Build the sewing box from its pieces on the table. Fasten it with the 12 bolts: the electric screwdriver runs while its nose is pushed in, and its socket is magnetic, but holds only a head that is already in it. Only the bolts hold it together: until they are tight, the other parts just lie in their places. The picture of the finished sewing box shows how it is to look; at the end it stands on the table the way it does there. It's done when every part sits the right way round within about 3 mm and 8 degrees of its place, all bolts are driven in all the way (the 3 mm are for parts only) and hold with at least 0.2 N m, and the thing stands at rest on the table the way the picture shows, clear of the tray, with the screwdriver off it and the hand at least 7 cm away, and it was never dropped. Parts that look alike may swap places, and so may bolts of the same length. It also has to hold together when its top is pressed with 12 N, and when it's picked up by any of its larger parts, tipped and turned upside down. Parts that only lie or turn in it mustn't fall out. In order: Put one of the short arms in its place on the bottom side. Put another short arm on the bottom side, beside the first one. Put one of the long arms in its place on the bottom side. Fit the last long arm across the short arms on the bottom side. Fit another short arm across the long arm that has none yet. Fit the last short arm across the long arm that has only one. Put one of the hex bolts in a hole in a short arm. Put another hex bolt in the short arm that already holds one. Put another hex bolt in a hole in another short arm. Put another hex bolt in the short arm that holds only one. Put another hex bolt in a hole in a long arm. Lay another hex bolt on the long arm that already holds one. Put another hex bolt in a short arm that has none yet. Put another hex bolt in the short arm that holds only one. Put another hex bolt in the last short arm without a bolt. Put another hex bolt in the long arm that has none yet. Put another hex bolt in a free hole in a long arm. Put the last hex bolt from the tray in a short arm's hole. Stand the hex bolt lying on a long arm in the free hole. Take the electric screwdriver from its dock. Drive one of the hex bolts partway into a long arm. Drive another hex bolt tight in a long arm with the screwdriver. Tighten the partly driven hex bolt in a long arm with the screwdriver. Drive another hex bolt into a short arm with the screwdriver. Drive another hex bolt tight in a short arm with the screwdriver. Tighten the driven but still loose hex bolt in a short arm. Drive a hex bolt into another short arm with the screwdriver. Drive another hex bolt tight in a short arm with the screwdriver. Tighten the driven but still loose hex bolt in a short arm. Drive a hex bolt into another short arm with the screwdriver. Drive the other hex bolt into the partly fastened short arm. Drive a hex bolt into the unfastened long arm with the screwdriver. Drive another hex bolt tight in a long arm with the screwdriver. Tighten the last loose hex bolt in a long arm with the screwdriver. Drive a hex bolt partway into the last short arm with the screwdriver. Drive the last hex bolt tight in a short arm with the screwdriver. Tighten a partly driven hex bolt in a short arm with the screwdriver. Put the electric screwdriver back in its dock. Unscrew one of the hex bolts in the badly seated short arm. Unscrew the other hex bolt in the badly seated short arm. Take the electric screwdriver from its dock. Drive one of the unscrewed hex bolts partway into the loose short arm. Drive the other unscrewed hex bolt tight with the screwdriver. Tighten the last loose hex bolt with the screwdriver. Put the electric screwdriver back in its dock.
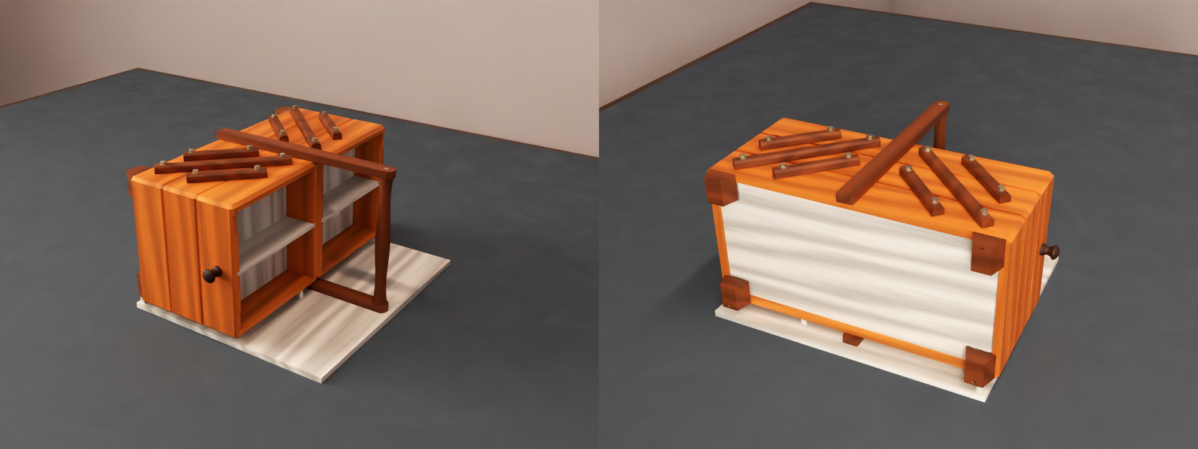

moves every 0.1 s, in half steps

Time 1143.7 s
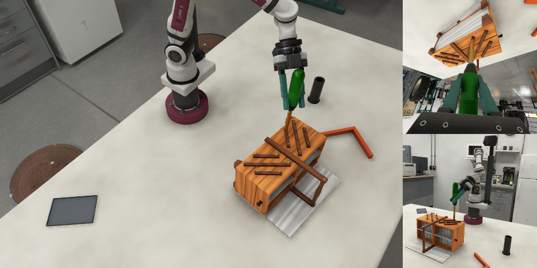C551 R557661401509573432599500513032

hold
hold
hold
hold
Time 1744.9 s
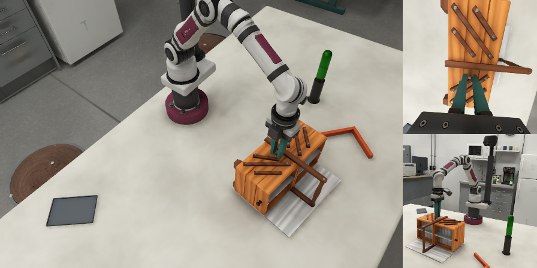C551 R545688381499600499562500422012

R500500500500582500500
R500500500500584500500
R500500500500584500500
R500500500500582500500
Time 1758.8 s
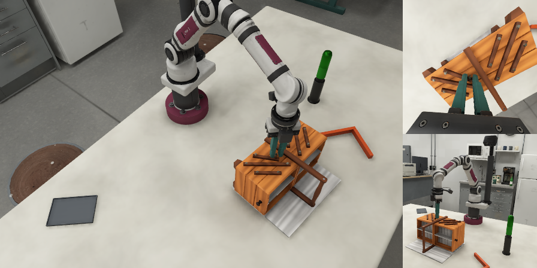C551 R545689382500600498600500500012

R498500501500582500500
R498500501499582498500
R501500502499584498500
R503500500500584500500
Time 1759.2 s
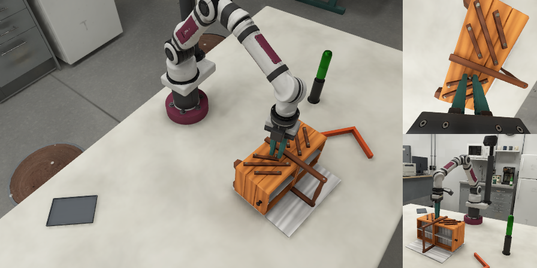C551 R545689381499600498586499448012

R502500499500584500500
R500500500500582500500
R500500500500584500500
R500500500500584500500
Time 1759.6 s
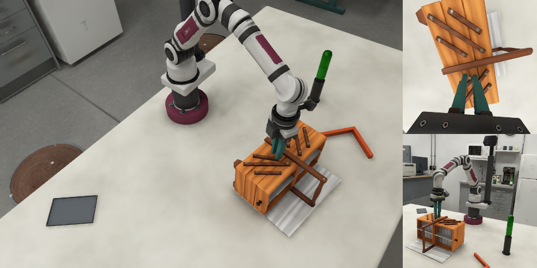C551 R545689381498600499532500405012

R500500500500582500500
R500498500500582500500
R500498500499582498500
R500500500499584498500
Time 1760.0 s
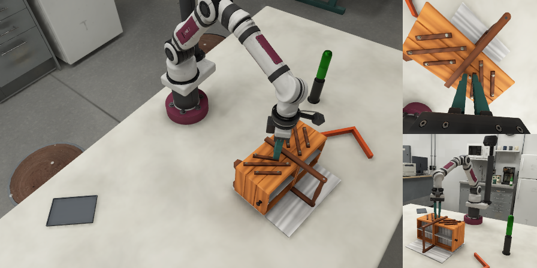C551 R545689381498600500471499404012

R499500498500584500500
R499500498500584500500
R500500500500564500500
R500500500500530500500
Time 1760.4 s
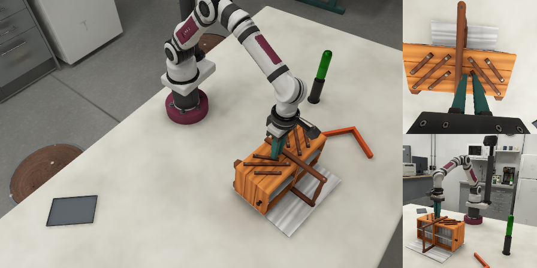C551 R545689380499600500424499435012

R500500500500508500500
hold
hold
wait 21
R501500502
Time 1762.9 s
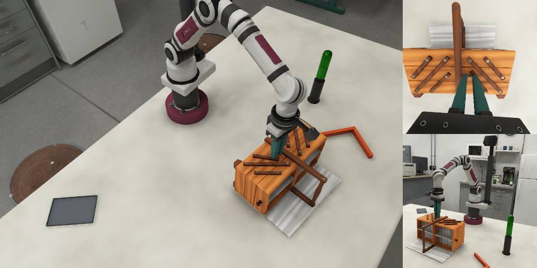C551 R545689380499600500422500438012

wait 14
R500500500500500500494
hold
hold
hold
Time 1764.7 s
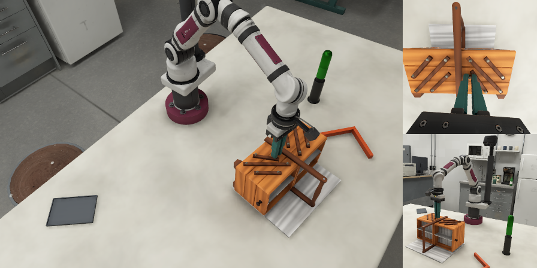C551 R545689381499600500422499438006

R502500499500500500497
hold
hold
hold
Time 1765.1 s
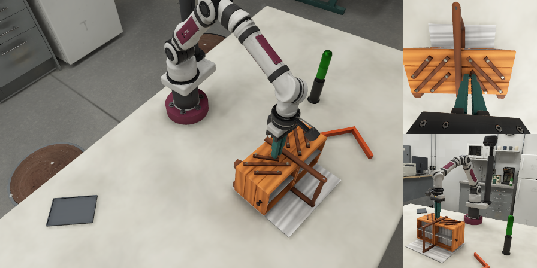C551 R545689381499600501421499438006

hold
hold
hold
hold
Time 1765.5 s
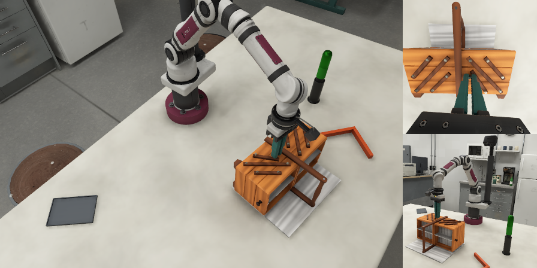C551 R545689381499600501422499438006

R502500499500476500500
R502500499500442500500
R502500499499422498500
R503500500499416498500
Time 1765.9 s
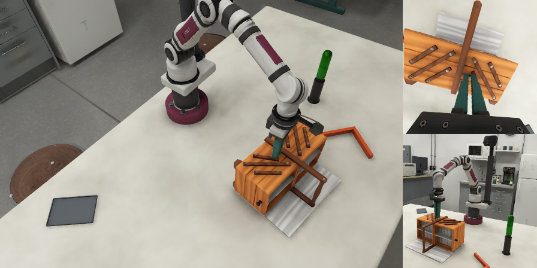C551 R545689381498600500448499415006

R503500500500416500500
R502500499500414500500
R502500499502414499500
R502500499500416497500
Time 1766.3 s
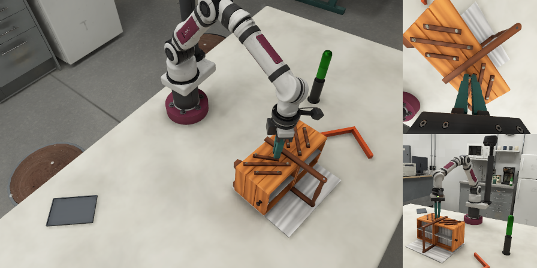C551 R545689381498600499507499400006

R502500499499416498500
R500500500500416500500
R500500500500416500500
R500500500500416500500
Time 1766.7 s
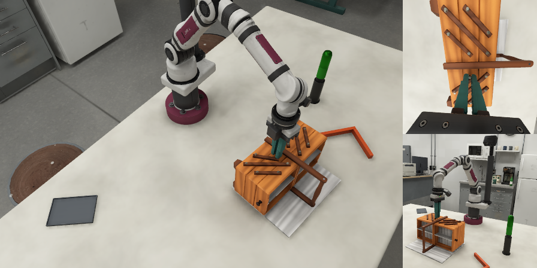C551 R545689381499600498564500423006

R500500500500416500500
R500500500500416500500
R502500499500418500500
R502500499500418500500
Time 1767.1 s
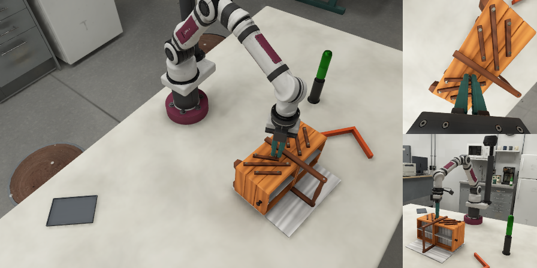C551 R545689382500600498597500475006

R502500499500416500500
R502500499500416500500
R503500500500416500500
R503500500500416500500
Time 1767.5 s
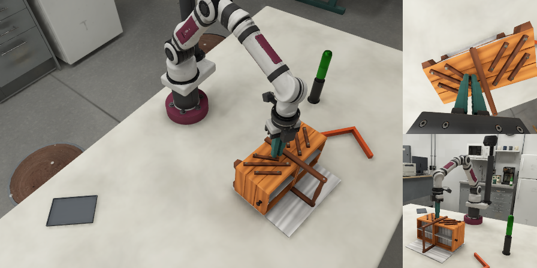C551 R545688382500600498593500536006

R503500500500418500500
R502500499499418498500
R502500499500416497500
R502500499500416500500
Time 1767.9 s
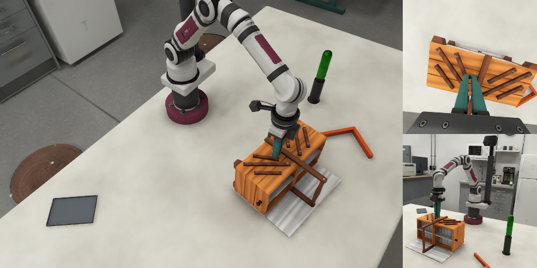C551 R544688382501600499555500584006

R502500499500416500500
R500500500499416498500
R500500500499418498500
R500502500500418500500
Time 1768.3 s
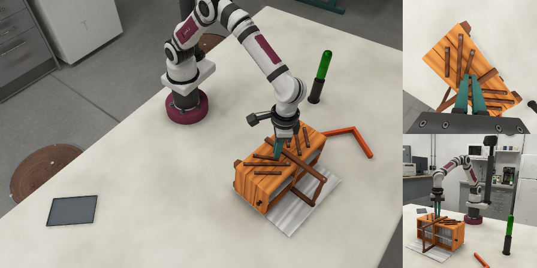C551 R544688381501600500496500600006

R500500500500416500500
R500500500500416500500
R500500500500416500500
R500500500500418500500
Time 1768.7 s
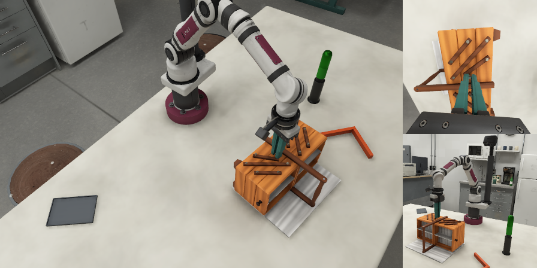C551 R544688381500600501438500579006

R500500500499418498500
R500500500499418498500
R502500499500416500500
R502500499500418500500
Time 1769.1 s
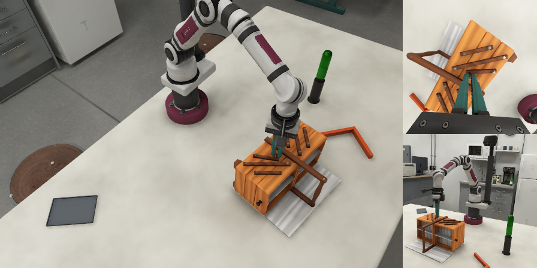C551 R544688381500600501404500529006

R502500499500440500500
hold
hold
R502500499499500498500
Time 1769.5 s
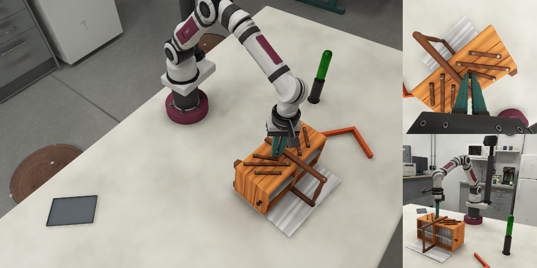C551 R544688381499600501400499502006

hold
hold
R502500499500502500506
hold
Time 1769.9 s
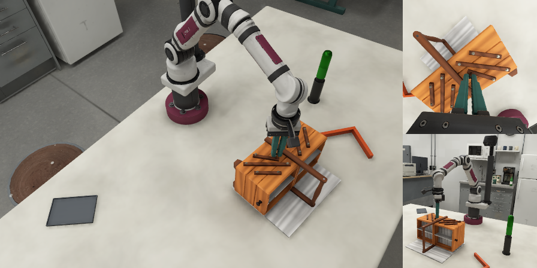C551 R544688381499600501400499502006

hold
hold
hold
hold
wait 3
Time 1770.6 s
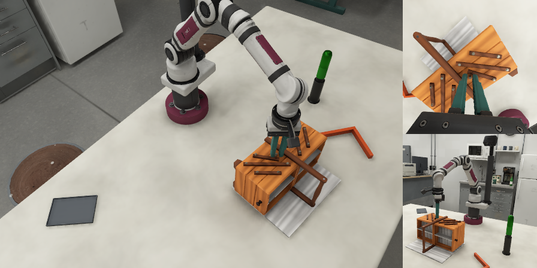C551 R545688381499600501400499502012

R500500500500502500500
R498500501500528500500
R498500501500560500500
R500500500500578500500
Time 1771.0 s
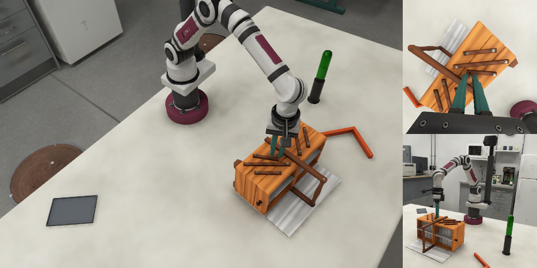C551 R544688381500600501403499524012

R500500500500582500500
R500500500500584500500
R501500502500584500500
R501500502500584500500
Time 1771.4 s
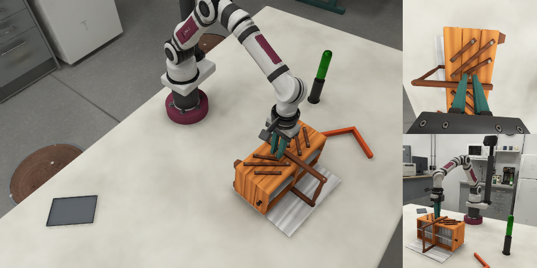C551 R544688381501600501441500581012

R500502500500584500500
R500502497500582500500
R502500499500582500500
R500498500500584500500
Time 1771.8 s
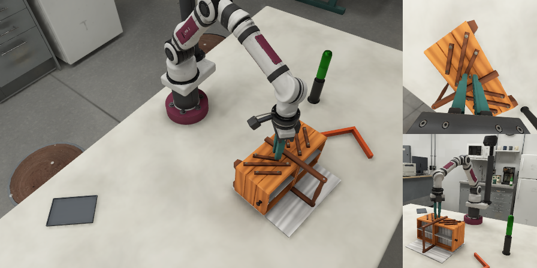C551 R544688381501600500499501600012

R500498500500584500500
R498500501500584500500
R498500501500582500500
R498500501502582499500
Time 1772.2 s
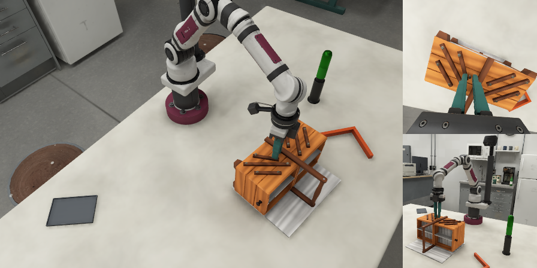C551 R544688382501600498557501582012

R500500500502584499500
R500502500500584500500
R500502500500584500500
R500500500500582500500
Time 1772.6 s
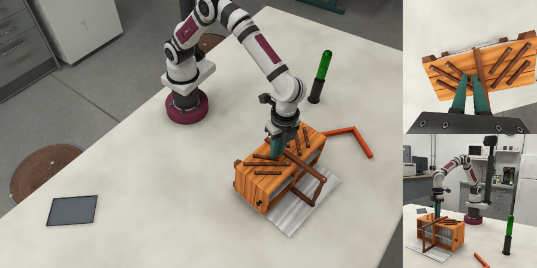C551 R545689382501600498594500533012

R500500500500582500500
R500500500500582500500
R500500500502584499500
R500500500502584499500
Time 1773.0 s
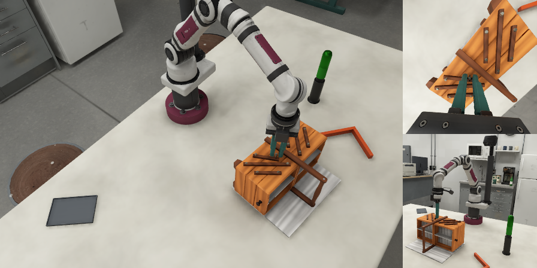C551 R545689382500600498596500472012

R500500500500584500500
R501500502500582500500
R501500502500582500500
R500500500500582500500
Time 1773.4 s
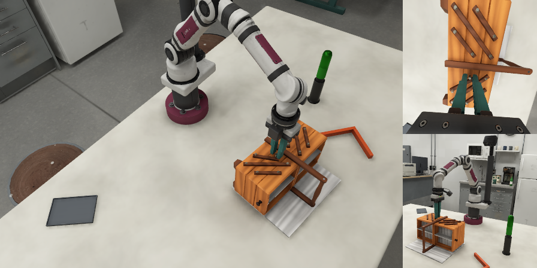C551 R545689381499600499562500422012

R500500497500584500500
R499500498500584500500
R500500500500584500500
R500500500500582500500
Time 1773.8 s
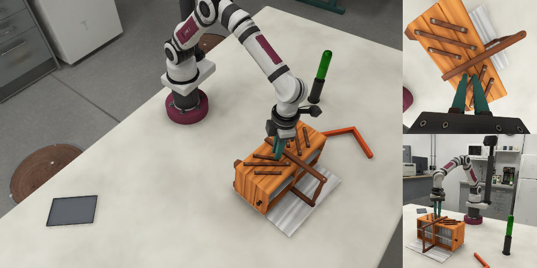C551 R545689381498600500505500400012

R500500500500582500500
R500500500500582500500
R500500500500584500500
R500498500500584500500
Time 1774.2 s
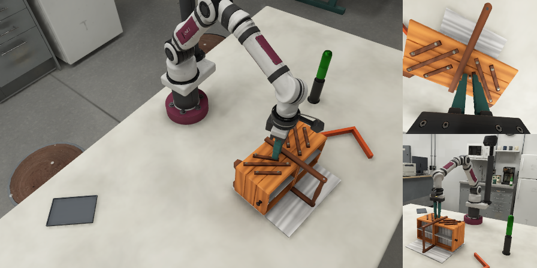C551 R545689381499600501446500416012

R500498500498580501500
R500500500498554501500
R500500500500522500500
hold
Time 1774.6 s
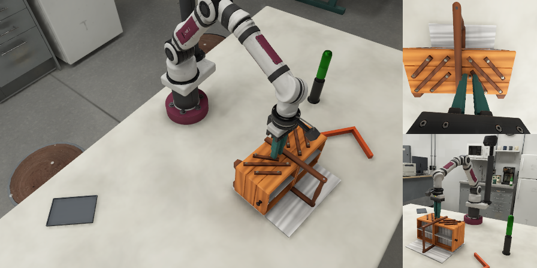C551 R545688381499600501422499438012

R500500500500500500500
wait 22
R498500501
hold
hold
hold
R500502500
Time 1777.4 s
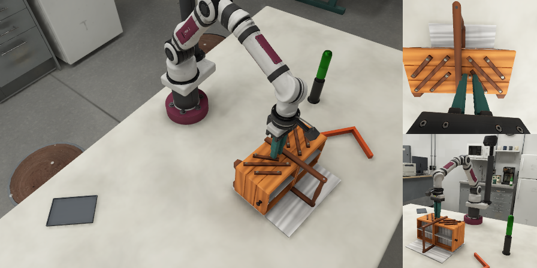C551 R545688381499600501422499438012

hold
R500500500
hold
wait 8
R500500500500500500494
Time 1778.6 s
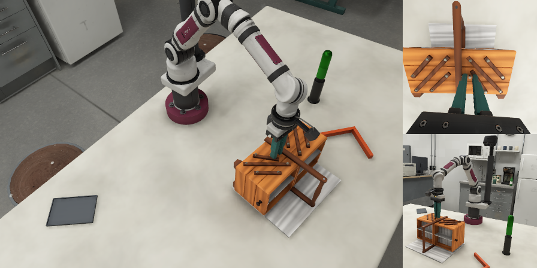C551 R545689381499600501422499438012

hold
hold
R500500500500500500497
hold
